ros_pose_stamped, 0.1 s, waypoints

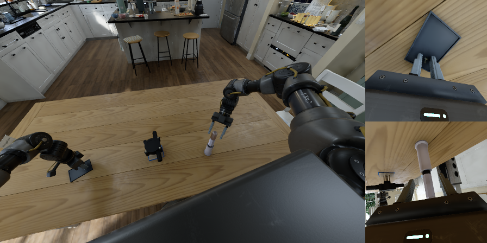R 412 -333 900, -49 59 -64, -77 -64 0, 60. L 548 433 775, 0 0 -100, 78 62 0, 21. Base. Camera 121 -26 1494, 59 -22 -78, -35 -94 0
right_pose: {position: {x: 0.4119, y: -0.3334, z: 0.8996}, orientation: {x: -0.819, y: 0.386, z: 0.384, w: 0.182}}
right_gripper: {position: 0.0603}
left_pose: {position: {x: 0.5478, y: 0.4325, z: 0.7751}, orientation: {x: -0.436, y: -0.900, z: 0.001, w: 0.000}}
left_gripper: {position: 0.0206}
base: {forward: 0.0000, left: 0.0000, turn_left: 0.000}

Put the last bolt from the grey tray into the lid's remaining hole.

right_pose: {position: {x: 0.4124, y: -0.3341, z: 0.9001}, orientation: {x: -0.818, y: 0.387, z: 0.384, w: 0.182}}
left_pose: {position: {x: 0.5473, y: 0.4328, z: 0.7746}, orientation: {x: -0.439, y: -0.899, z: 0.001, w: 0.000}}
left_gripper: {position: 0.0152}
base: {forward: 0.0000, left: 0.0000, turn_left: -0.001}
